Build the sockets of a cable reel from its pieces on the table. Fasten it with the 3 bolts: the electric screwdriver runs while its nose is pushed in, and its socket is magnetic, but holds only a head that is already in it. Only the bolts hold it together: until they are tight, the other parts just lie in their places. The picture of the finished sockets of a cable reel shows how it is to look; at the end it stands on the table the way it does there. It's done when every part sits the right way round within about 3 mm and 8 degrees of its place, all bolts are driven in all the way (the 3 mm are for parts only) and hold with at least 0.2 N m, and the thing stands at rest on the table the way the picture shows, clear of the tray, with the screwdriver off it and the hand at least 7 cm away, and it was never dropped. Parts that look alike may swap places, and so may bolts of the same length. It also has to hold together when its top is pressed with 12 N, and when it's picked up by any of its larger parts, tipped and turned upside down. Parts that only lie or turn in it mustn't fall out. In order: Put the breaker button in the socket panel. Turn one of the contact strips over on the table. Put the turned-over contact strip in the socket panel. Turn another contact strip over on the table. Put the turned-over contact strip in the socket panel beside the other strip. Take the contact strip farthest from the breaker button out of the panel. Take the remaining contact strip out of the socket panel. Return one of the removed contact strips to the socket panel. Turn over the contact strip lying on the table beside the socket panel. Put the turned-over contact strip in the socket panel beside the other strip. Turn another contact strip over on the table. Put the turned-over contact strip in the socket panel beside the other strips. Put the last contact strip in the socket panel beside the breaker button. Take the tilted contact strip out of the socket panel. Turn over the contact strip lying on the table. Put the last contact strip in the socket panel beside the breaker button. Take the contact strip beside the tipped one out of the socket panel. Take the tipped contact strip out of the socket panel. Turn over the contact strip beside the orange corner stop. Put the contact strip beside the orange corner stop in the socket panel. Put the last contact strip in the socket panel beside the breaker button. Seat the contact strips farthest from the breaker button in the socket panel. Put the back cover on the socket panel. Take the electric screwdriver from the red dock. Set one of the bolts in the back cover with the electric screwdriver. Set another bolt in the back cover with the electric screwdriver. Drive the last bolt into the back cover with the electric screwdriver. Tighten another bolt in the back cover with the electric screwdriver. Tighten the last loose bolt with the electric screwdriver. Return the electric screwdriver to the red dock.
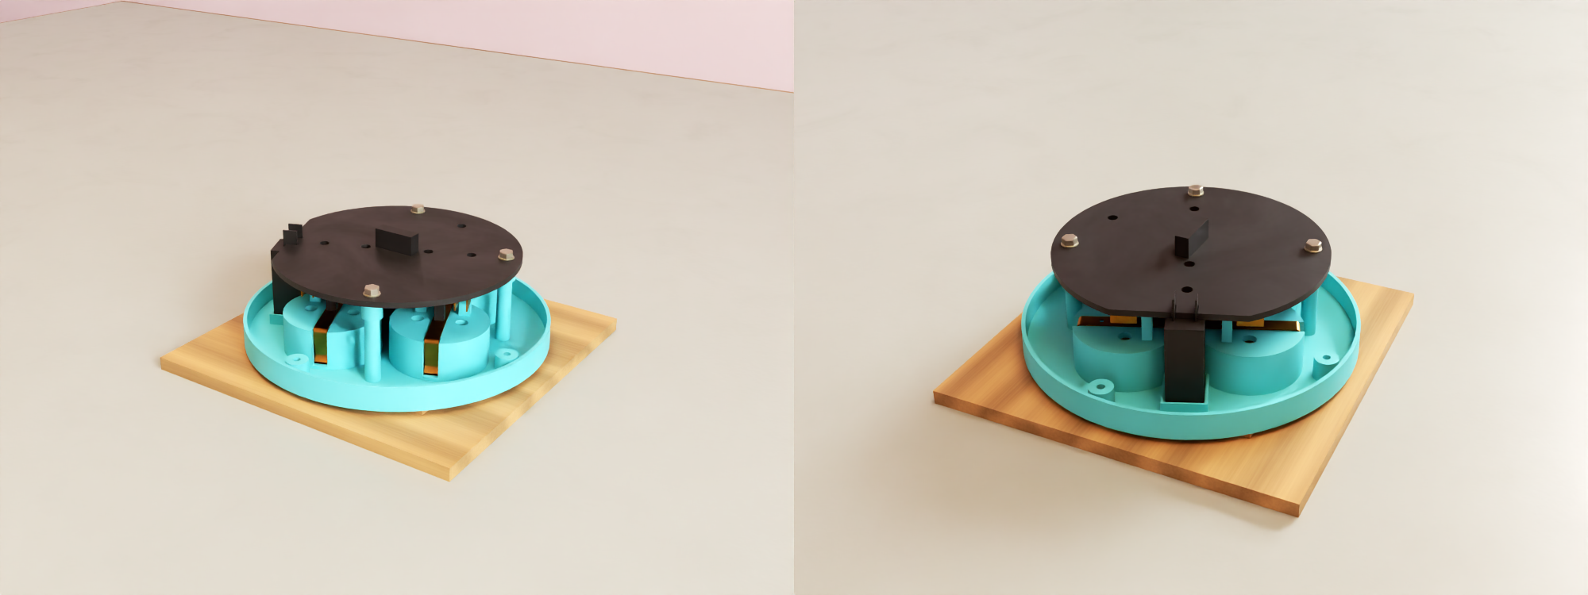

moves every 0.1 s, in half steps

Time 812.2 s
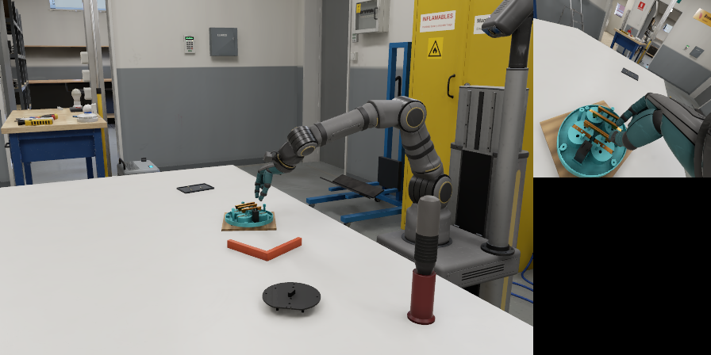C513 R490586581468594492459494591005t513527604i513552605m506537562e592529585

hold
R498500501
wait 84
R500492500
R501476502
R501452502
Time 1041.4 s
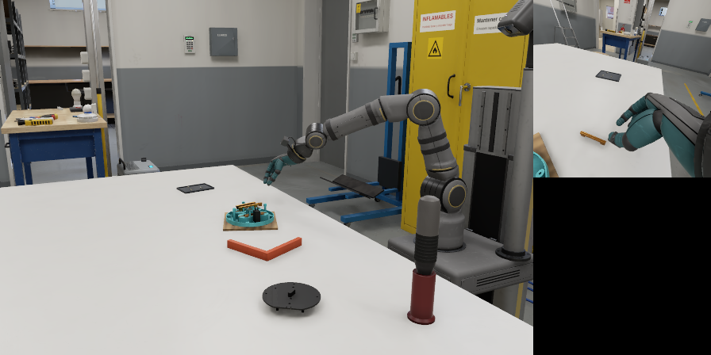C513 R497585623449582476462504592007t513526604i513553605m505537562e604525589

R498470501
hold
R498492501
hold
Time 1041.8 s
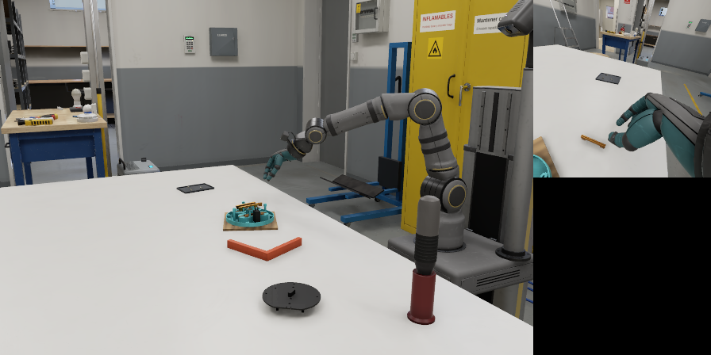C513 R496582623449582476462504592007t513526604i513553605m505537562e605525589

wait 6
Rt500498501i500503501
Rt499490502i499512502
Rt499478502i499524501
Rt500470499i500529498
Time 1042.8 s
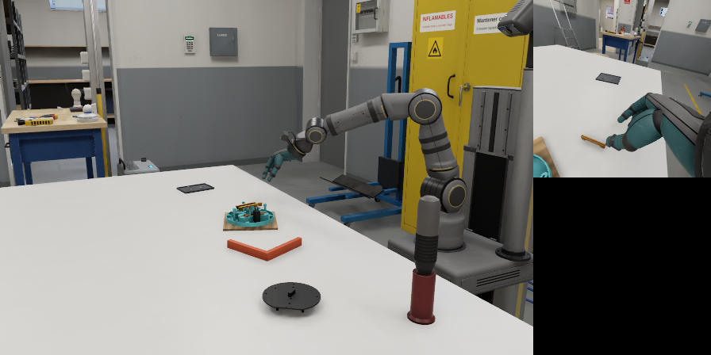C513 R496582623449582476462504592024t512515606i512566607m505537562e605525589

Rt501474497i501523497
hold
hold
hold
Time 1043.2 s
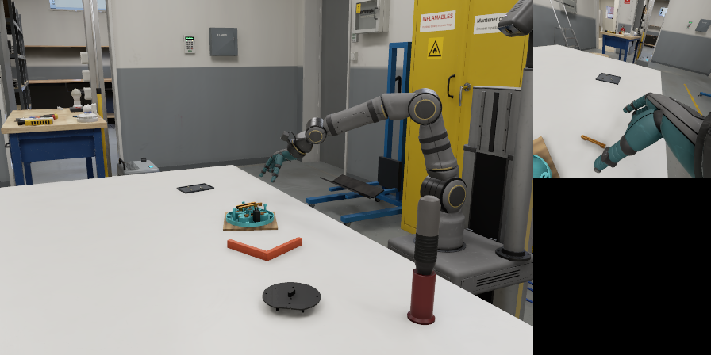C513 R496582623449582476462504592059t513491604i513587604m505537562e605525589

hold
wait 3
R498500496502500499500t500503501i500496501
R497498482502502495500t500508501i500491497
R496498463504504490500t500511497i500488491
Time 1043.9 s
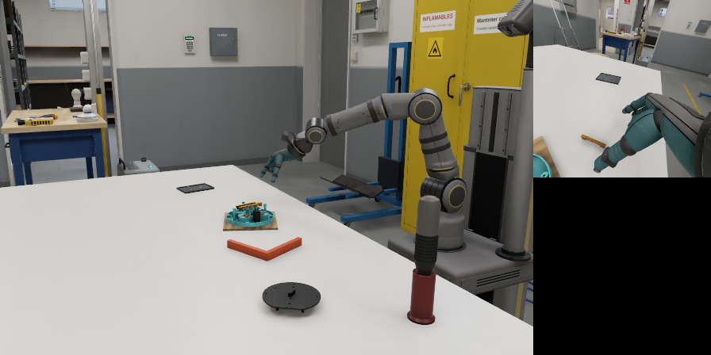C513 R496582623449583476462503592054t513493604i513582606m505537562e605525589

R495498439505506485500t500512491i500490488
R493498419507508480500t500511488i500491489
R490500401510510477500t500510489i500490494
R487500389512512471500t501511493i501490497
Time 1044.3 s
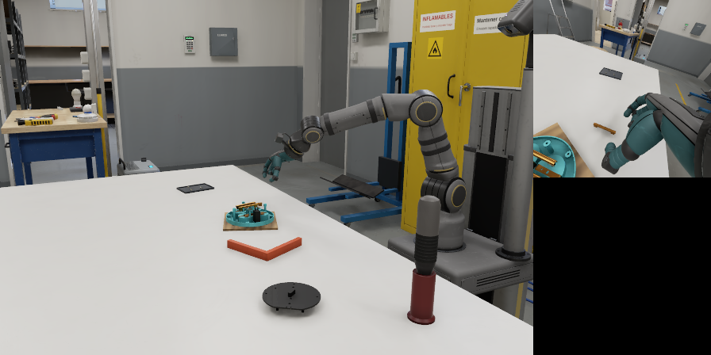C513 R496582611457588481466504594031t513509593i513567592m505537562e603526584

R486500380514512471500t501510497i501491499
R483500379511512469500t501510499i501495500
R483500379511512469500t501509500i501495500
R483506388510512472500i501495500
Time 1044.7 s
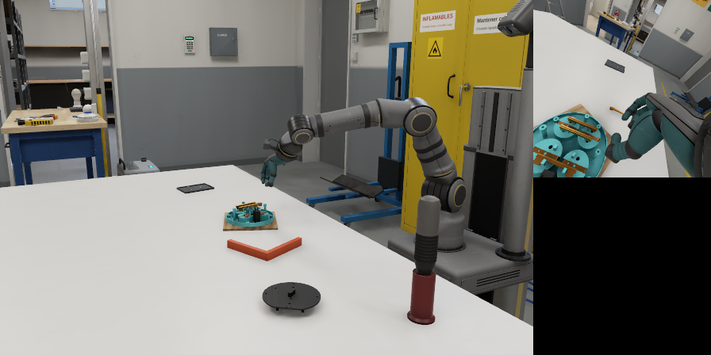C513 R494582591472595491474501596014t514521591i514558592m505537562e595532574

R486522406509510475500t500502500i500499500
R490534433507506480500t500501498i501492497m500500499
R496538463504504488500t501510495i503485493m500500497
R498530484t502518491i504480488
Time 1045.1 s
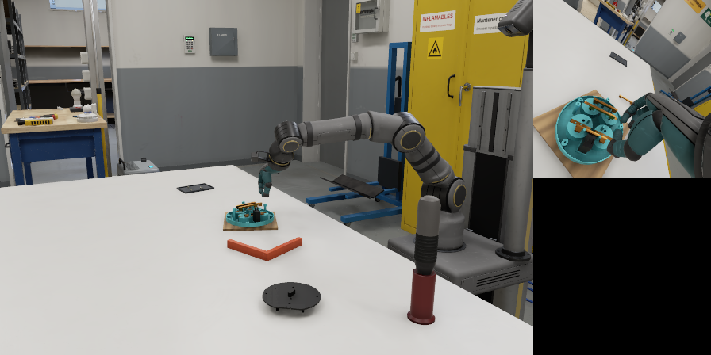C513 R493587578484599497478500598004t515526589i517548589m505537561e586540567

Rt499496502i498506503m501500500
R500508500500500500500t499493503m500500503
Rt500493504m500500502
Rt500498502m500500502
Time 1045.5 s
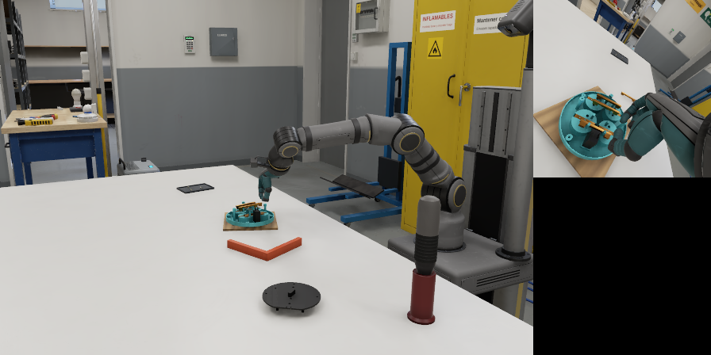C513 R493589578484599497479500598007t515526590i515553591m505537562e586541567

hold
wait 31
R499504503
R499516503
R499526503
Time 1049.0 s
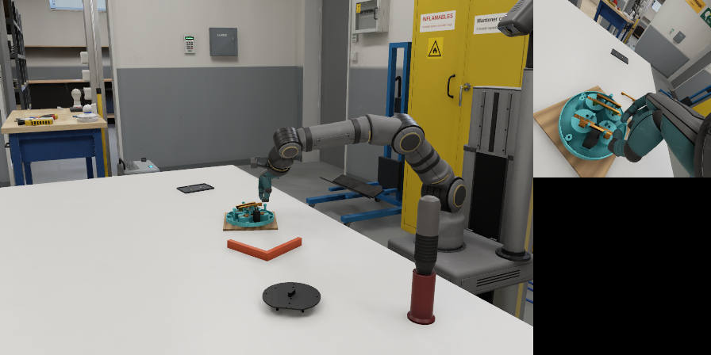C513 R493590578484599497479500598008t515525591i515554592m505536563e586541567

R499532503
R498532501
R499528503
R498522501
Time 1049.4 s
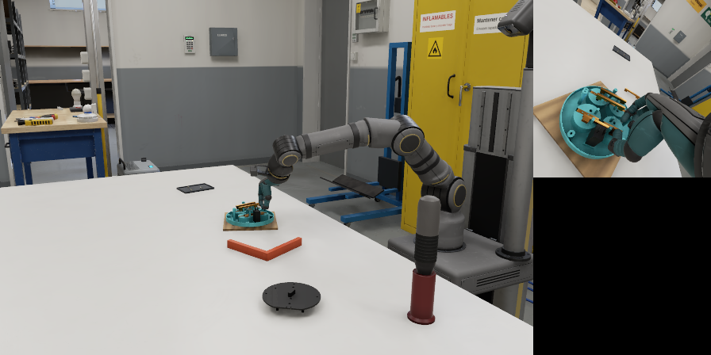C513 R493595578484599497479500598008t515525591i515554592m505536563e585542566

R498518501
R500514500
hold
hold
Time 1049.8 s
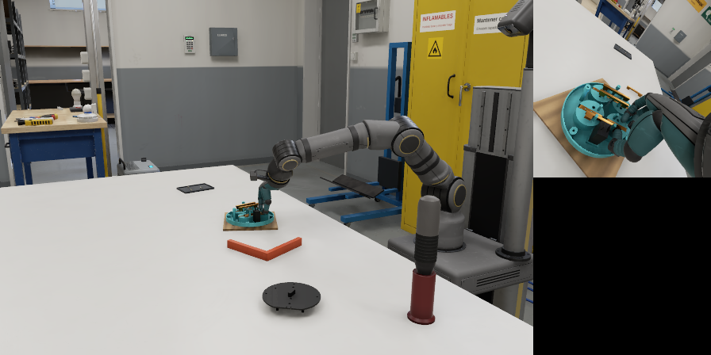C513 R492598578484599497479500598008t515525591i515554592m505536563e585542566

hold
hold
hold
hold
Rm499500500
hold
hold
hold
R498500501
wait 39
R500498500501498497500
R500494500502498495500
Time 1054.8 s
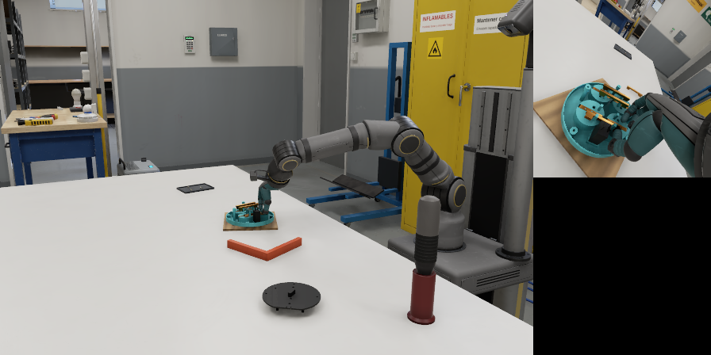C513 R492598578484599497479499598008t515525591i515554592m505536563e585542566

R500490500503494490500
R498492501504486483500
R498496501507480475500
R500498500510476470500
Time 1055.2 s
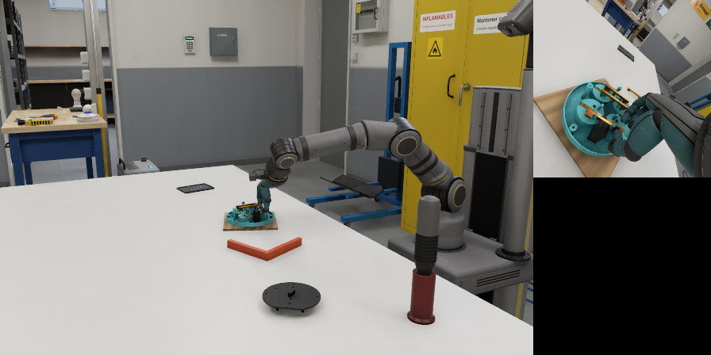C513 R493596578493600499472499596008t515525591i515554592m505536563e583543566

R499500498508478473500
R499502498506482478500
R500506500503488486500
R498510501
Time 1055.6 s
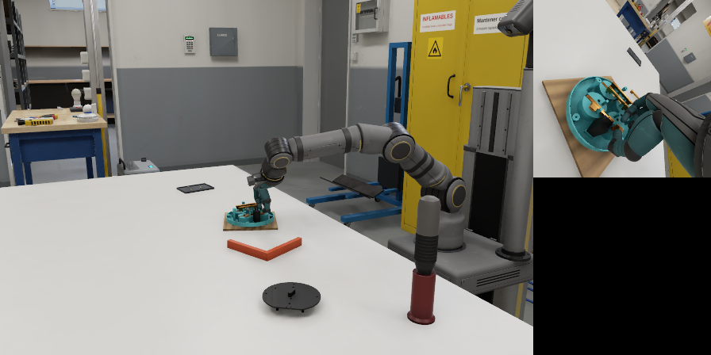C513 R493597578506600503462499592008t515525591i515554592m505536563e580546567

R497510499501496497500
hold
R500502500
hold
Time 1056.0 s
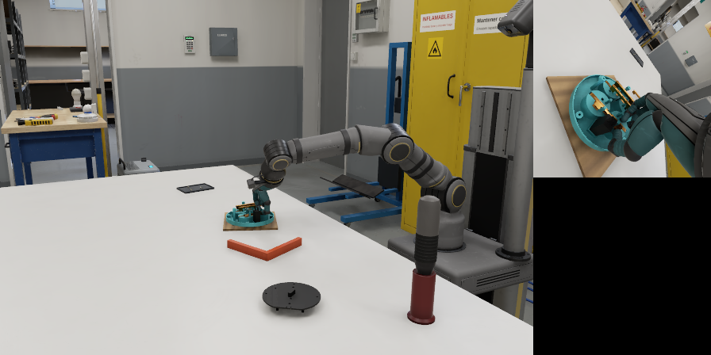C513 R493598578507600504460499592008t515525591i515554592m505536563e579547567

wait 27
R498502501
R499504503
hold
R501504502
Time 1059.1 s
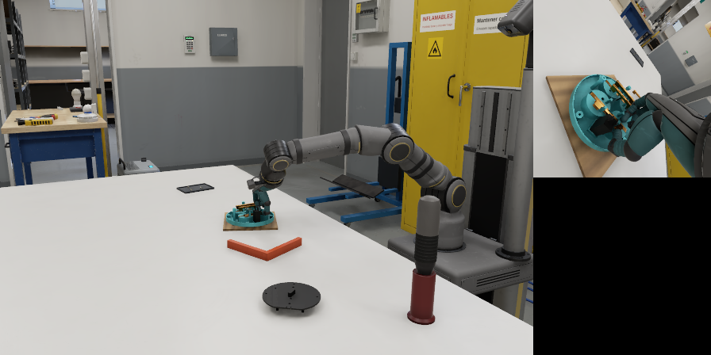C513 R493599578507600504460499592008t515525591i515554592m505536563e579547567

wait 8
Ri500499500
hold
hold
R499502503
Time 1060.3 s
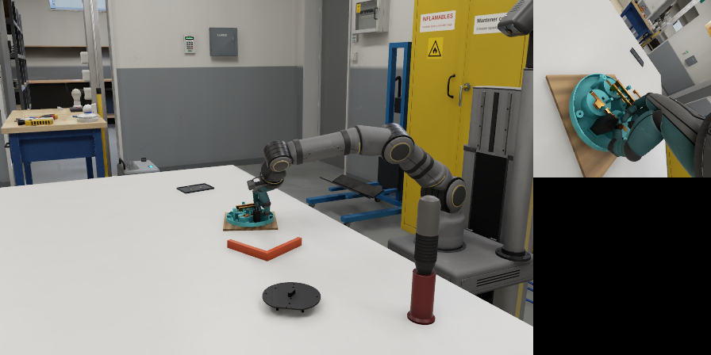C513 R493599578507600504460499592007t515525591i515553591m505536562e579547567

hold
hold
Ri500501500
R500502500
hold
hold
Rt500499500
Ri499500501
hold
hold
hold
Ri499501501
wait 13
Ri499501502
hold
hold
hold
Ri499502501
hold
hold
hold
hold
hold
hold
hold
hold
hold
Ri499501500
hold
hold
Rt500501500
hold
hold
